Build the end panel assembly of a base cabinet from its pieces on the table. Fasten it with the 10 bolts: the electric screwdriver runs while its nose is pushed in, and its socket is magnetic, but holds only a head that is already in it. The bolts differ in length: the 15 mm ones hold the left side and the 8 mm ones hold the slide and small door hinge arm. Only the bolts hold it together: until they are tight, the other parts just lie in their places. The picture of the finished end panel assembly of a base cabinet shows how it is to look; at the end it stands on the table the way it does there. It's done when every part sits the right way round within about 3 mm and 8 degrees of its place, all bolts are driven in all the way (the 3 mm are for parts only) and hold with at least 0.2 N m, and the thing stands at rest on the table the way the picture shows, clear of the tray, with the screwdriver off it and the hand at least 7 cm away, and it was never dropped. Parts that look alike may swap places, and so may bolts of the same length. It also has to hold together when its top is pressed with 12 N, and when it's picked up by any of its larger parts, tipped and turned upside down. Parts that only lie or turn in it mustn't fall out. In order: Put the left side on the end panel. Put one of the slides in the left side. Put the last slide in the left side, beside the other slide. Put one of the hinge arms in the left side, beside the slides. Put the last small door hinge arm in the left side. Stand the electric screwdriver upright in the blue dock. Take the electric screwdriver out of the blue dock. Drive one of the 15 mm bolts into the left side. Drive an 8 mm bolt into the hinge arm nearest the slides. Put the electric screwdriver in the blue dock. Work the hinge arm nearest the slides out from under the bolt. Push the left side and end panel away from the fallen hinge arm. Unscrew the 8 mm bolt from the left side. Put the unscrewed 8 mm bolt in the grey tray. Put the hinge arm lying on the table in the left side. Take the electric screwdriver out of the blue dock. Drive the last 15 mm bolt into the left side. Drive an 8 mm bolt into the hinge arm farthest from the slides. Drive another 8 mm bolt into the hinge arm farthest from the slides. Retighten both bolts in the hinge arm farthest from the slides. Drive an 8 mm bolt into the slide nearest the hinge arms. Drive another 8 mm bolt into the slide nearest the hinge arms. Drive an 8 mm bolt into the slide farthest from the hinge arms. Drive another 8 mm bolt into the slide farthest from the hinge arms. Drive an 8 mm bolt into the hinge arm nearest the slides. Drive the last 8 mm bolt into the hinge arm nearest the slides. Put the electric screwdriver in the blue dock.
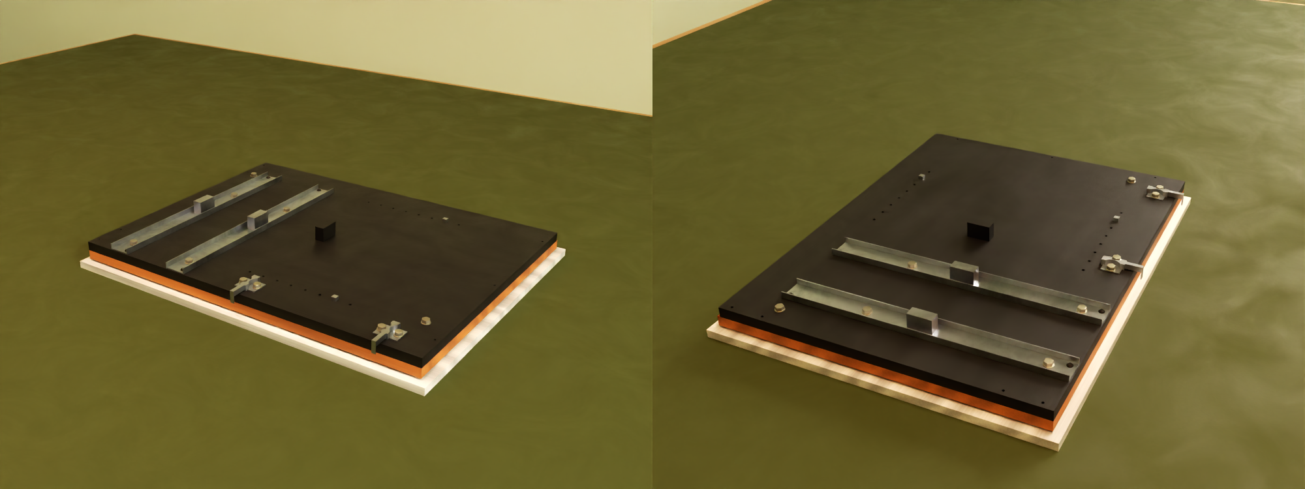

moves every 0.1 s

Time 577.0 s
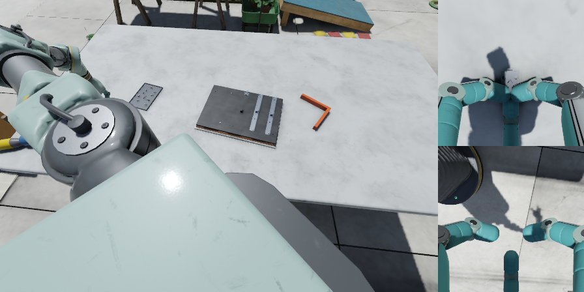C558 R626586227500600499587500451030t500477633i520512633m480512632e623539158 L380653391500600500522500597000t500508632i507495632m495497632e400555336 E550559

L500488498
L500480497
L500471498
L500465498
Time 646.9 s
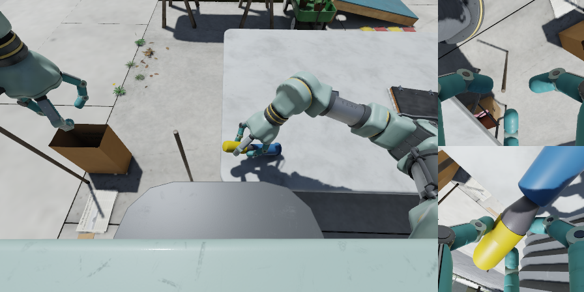C559 R519628331452587490527504404042t500470646i526516645m478514645e609585304 L414584328500600499400500502044t500530633i526485632m474485633e364537281 E500559

R517479504498502514500t501540476
R518480504497501514500t501540476
R519481504497501514500t501540476m506475491
R520482504497501514500t501540476
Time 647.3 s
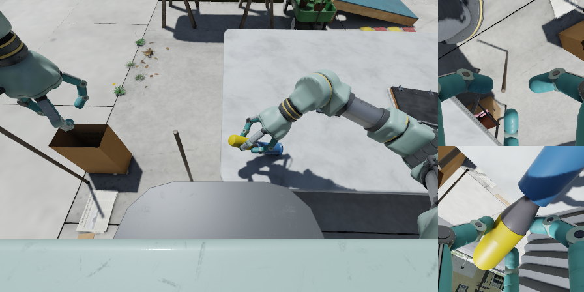C559 R522624332441580488526505404042t500470646i526516645m478514645e615585298 L414584328500600499400500502044t500530633i526485632m474485633e364537281 E500559

R520483504498501515500t501540476
R521483505498501514500t501540476
R521484505498501514500t501540476
R521485505497501514500t501540476
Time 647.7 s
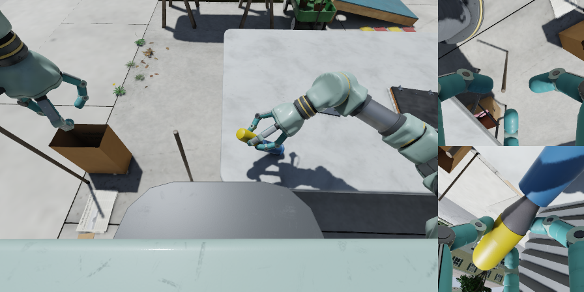C559 R527619334429569486525507403042t500470646i526516645m478514644e620586292 L414584328500600499400500502044t500530633i526485632m474485633e364537281 E500559

R521486505497501514500t501540476
R522487505497501514500t501540476
R522488505497501514500t501540476
R522489505498501514500t501540476
